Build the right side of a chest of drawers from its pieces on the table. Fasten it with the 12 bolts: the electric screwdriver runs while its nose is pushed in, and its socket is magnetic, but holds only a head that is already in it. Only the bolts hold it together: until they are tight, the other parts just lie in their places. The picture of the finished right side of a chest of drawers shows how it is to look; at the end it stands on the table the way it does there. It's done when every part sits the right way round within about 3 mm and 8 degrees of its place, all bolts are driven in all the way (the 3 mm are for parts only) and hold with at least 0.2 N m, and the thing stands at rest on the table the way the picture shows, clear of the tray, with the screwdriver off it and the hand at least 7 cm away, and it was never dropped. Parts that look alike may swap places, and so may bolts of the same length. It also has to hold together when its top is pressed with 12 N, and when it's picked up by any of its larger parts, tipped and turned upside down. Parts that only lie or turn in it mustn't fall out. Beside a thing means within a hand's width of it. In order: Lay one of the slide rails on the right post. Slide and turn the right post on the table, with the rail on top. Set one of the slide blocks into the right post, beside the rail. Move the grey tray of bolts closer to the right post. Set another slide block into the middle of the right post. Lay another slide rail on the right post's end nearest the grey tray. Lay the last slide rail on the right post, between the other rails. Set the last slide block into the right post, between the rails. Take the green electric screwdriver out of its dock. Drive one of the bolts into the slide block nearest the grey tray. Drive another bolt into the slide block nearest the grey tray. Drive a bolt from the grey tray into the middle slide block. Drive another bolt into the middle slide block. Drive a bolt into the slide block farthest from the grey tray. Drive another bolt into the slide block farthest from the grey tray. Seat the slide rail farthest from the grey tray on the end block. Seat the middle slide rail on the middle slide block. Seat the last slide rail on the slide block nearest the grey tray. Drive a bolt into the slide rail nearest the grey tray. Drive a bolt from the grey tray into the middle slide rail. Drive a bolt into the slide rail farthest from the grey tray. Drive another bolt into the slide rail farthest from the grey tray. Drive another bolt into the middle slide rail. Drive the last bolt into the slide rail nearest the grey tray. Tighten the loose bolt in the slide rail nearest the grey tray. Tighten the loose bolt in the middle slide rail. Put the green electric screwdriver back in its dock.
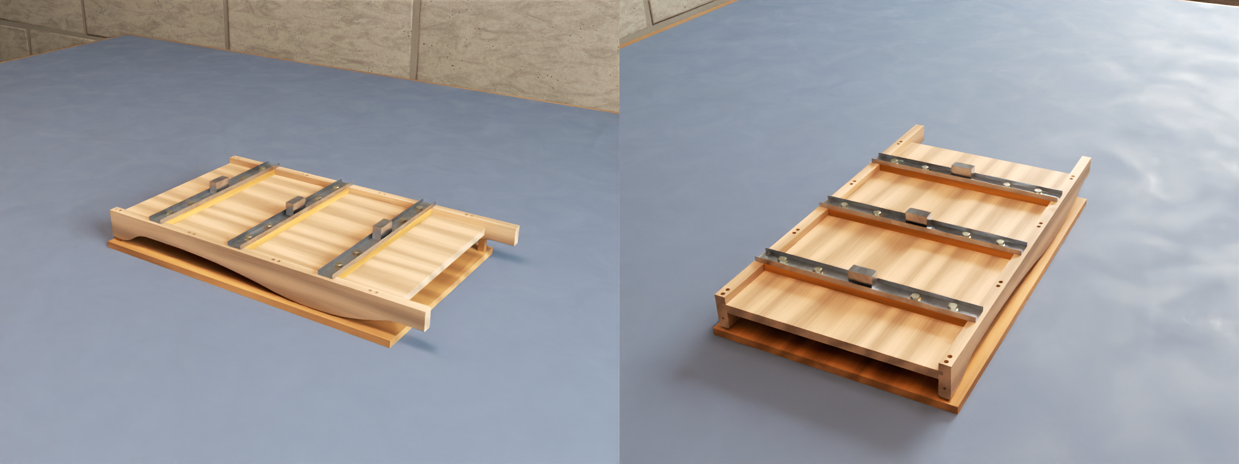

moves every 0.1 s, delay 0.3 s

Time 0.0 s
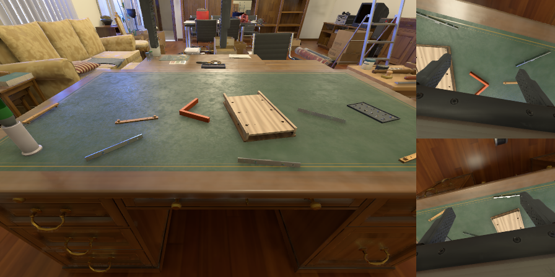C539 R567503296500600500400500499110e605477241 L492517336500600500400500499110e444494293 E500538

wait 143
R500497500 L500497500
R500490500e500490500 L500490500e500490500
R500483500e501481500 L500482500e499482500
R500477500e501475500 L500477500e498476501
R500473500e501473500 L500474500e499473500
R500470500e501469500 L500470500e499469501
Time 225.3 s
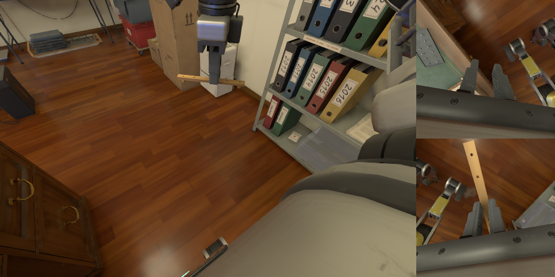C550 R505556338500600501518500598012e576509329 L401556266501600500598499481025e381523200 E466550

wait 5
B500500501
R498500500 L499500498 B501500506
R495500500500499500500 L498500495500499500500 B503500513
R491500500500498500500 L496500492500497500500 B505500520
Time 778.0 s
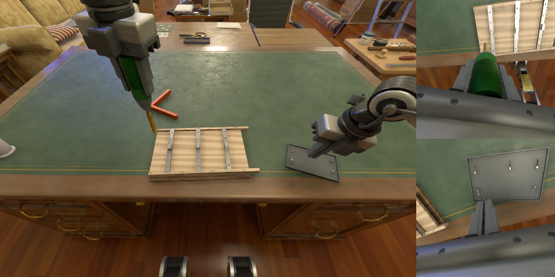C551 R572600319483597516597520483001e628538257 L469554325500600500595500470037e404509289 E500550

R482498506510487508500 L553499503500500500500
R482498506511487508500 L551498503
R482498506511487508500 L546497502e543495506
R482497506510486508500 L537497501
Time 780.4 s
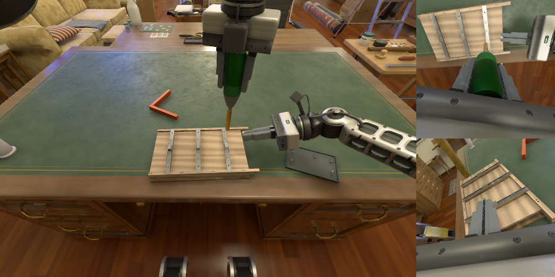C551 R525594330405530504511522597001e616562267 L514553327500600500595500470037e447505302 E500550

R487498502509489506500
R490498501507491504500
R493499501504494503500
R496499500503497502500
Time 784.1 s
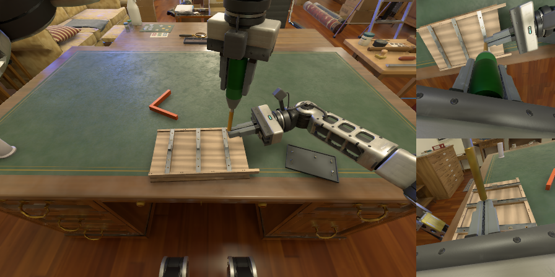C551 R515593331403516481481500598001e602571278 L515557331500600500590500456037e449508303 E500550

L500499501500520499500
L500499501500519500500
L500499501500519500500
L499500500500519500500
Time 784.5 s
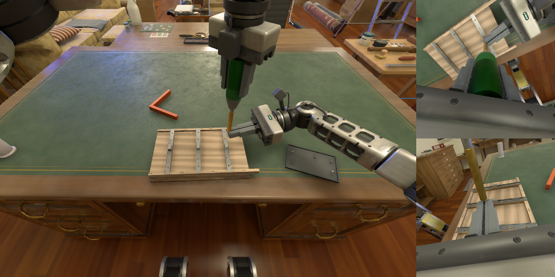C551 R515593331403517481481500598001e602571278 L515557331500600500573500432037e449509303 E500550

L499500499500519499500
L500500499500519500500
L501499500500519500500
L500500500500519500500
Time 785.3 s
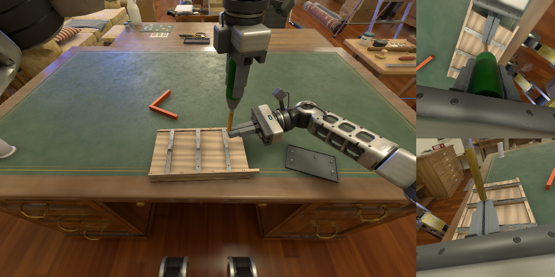C551 R515593331403516481481500598001e602571278 L515557331500600500523500403037e449511304 E500550

R500499500500500501500 L501499500500519500500
L501499500500515500500
L500500500
hold
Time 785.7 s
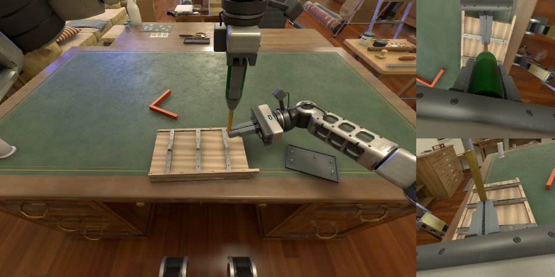C551 R515592331403516481481500598001e602571278 L515557331500600500494500400037e448512304 E500550

L500500500
L500500500500500500500
hold
hold
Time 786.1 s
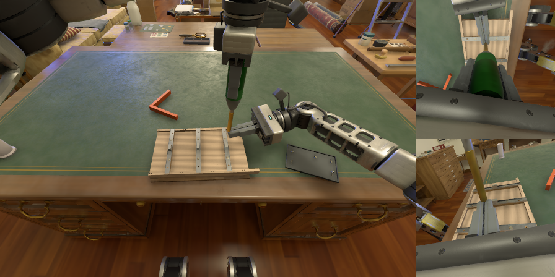C551 R515593331403516481481500598001e602571278 L515558331500600500481500402037e449513304 E500550

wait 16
R500500500500500500515
hold
hold
hold
hold
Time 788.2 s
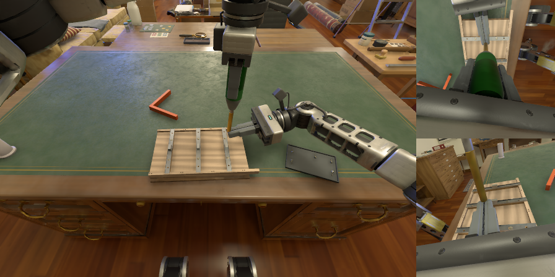C551 R515593331403516481481500598009e602571278 L515558331500600500481500402037e449513304 E500550

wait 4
R503500500
R506499501 L500498500
R511498502501500499500
R516498502502498497503 L501498499
R520500501504496495500 L501499501
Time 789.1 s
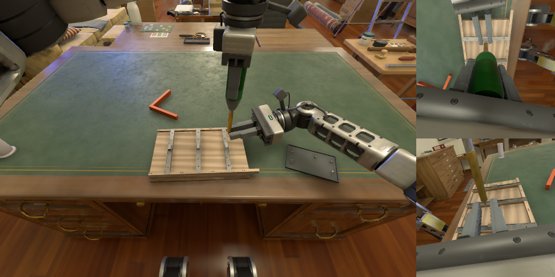C551 R516593331403516481481500598015e602571278 L515558331500600500481500402037e449513304 E500550

R522501499506494493495 L500500504
R522503499507493491500 L499504509
R520505500509492489500 L499508514
R518506500510490487500 L499512520
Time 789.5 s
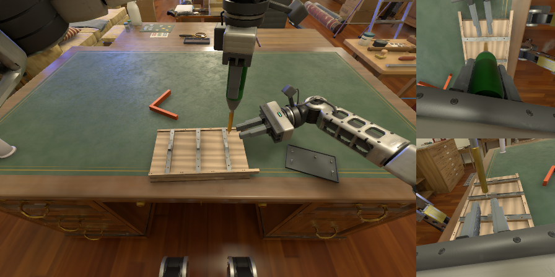C551 R523592331405522478477497597018e604569278 L515558332500600500481500402037e449513304 E500550

R518506500511490487500 L500516525
R518506500510490487500 L500517525
R519505500510490487500 L499515522
R518505500510490488503 L499511517
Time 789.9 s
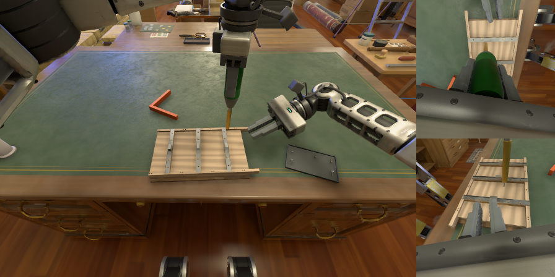C551 R532594331414541471463488592013e606563281 L515562339500600499481499402037e451515305 E500550

R519505500511491488500 L499508511
R519506499511491487494 L499504505
R519505500510490487500
R518505501510490487500
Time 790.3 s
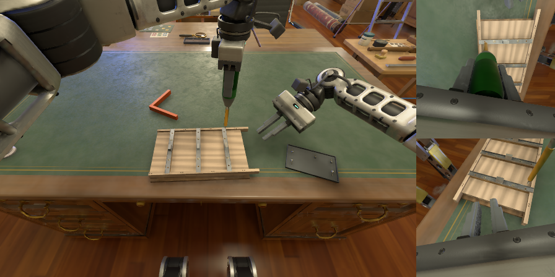C551 R540597332428561467447483583016e606558283 L514569348500600499481499402037e456519305 E500550

R518504502510490488500
R519504501510490488500
R519505501510491488500
R519505502511491487503
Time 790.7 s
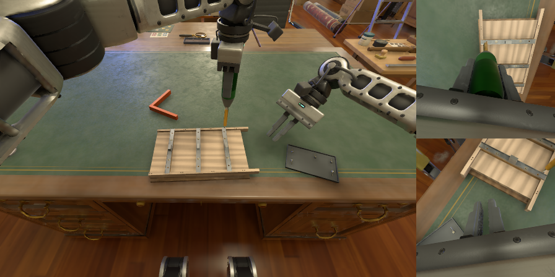C551 R548599332446578469433481572010e608554283 L514570348500600500481500402037e456520305 E500550

R519504502511490487500
R519503502510490488500
R520504502510491488495
R519504502510491487500
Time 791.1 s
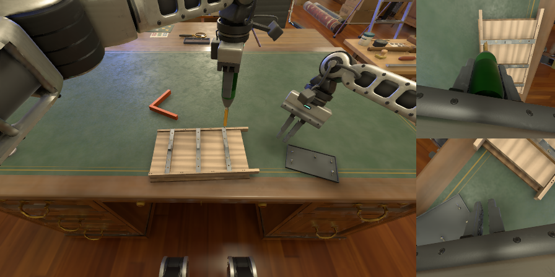C551 R557601333466591477420485558013e610550283 L514570348500600500481500402037e456520305 E500550

R519503502510491487500
R517506502509491489500e506493495 L500499500
R514511501508492491500
R510514500506495493500
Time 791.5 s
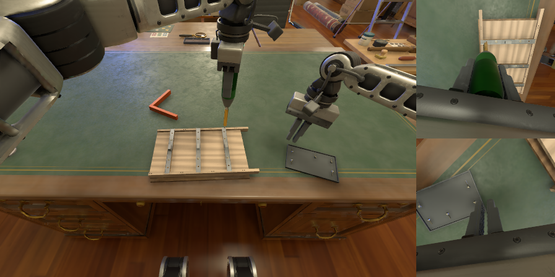C551 R565603334486598488411493544007e613547281 L514570348500600500481500402037e456520305 E500550

R506517499504497496500
R504516500502498498500
R502512500
R500507501
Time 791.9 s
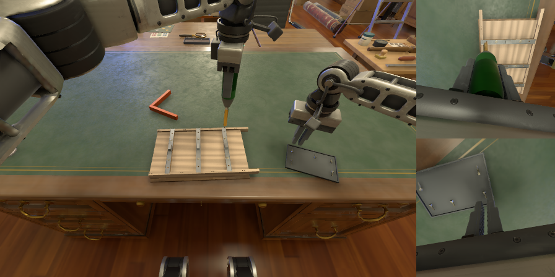C551 R571608335499600498406500535007e615546279 L514570348500600500481500402037e456520305 E500550

hold
hold
hold
hold
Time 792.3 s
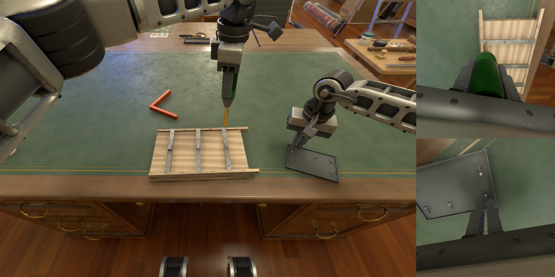C551 R572613335500600499406500533007e615548278 L514570348500600500481500402037e456520305 E500550

hold
hold
hold
hold
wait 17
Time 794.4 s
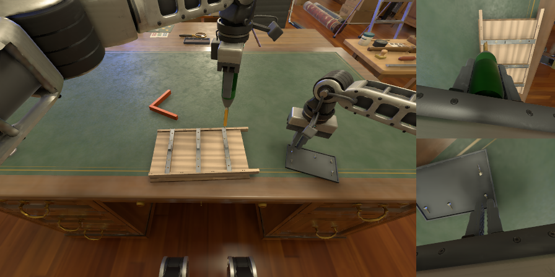C551 R571613335500600499406500533007e615548278 L514570348500600500481500402037e456520305 E500550

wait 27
R500503500 L500500500
R500506500 L500502500
R500508500 L500504499
R499509501 L500506498
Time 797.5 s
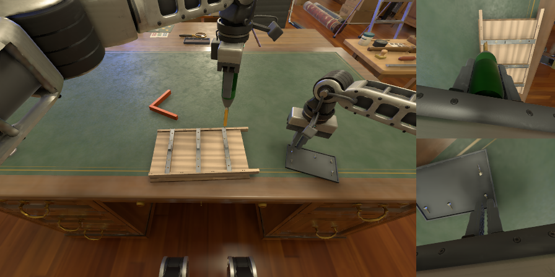C551 R571613335500600499406500533007e615548278 L514570348500600500481500402037e456520305 E500550

R499507501 L500505498
R500505500 L500503499
R500503500 L500501499
R500502500 L499501499
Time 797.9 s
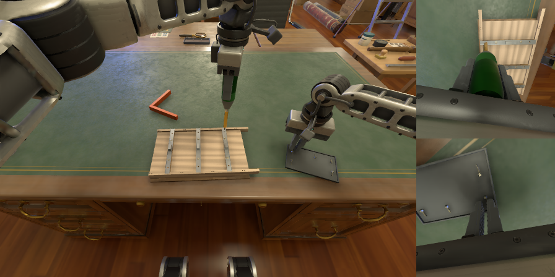C551 R571616335500600499406500533007e614549279 L514572348500600500481500402037e456521305 E500550

hold
R500501500500500500493 L499500500
hold
hold
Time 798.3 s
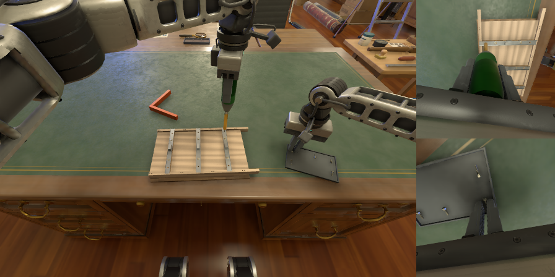C551 R571617335500600499406500533007e614550279 L514573348500600500481500402037e455522306 E500550

L500499500
L501500500
hold
hold
L499499500
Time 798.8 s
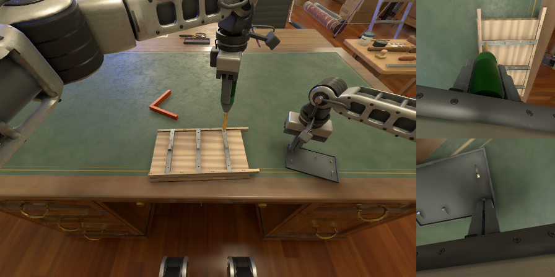C551 R571617335500600499406500533001e614550279 L514574348500600500481500402037e455522306 E500550

L498500500
R500498500 L499500500
R500494500 L501499499
R500488500 L501499499
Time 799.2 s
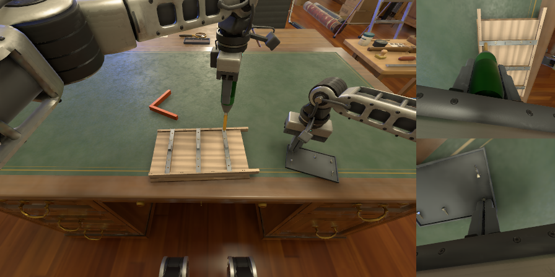C551 R571617335500600499406500533001e614550279 L514574348500600500481500402037e455522306 E500550

R500485499 L501500500
R500487499 L500500501
R500491500
R500494500
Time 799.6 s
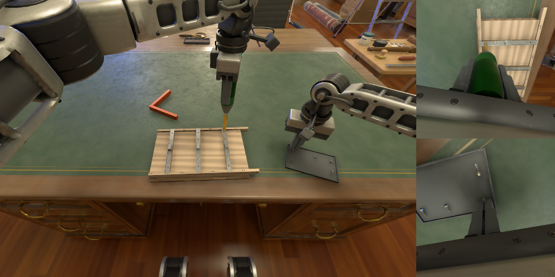C551 R571613335500600499406500533001e614548279 L514575348500600500481500402037e455522306 E500550

hold
hold
hold
hold
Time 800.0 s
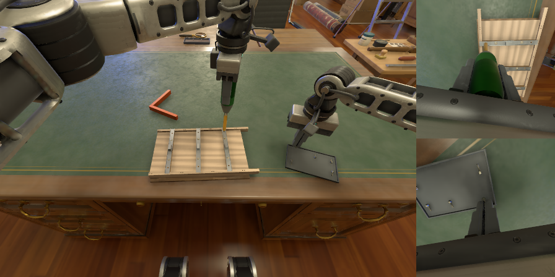C551 R571610335500600499406501533001e615547279 L514575348500600500481500402037e455523306 E500550

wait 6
R500496500 L500500500
R499491499 L501501499
R497486499500502501500 L501501500
R494483499498504502500 L500500500
R490484499496507504500
R486488498495510507500 L499499499
